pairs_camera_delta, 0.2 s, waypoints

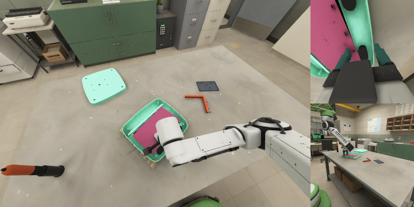R 43 212 528, -1 56 83, 68 61 -40, 74. Base. Head -20 56. Camera 1360, 0 -56 -83

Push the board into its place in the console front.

position x=+0 y=-5 z=-8 | base forward=+0 left=+0 turn_left=+0.0
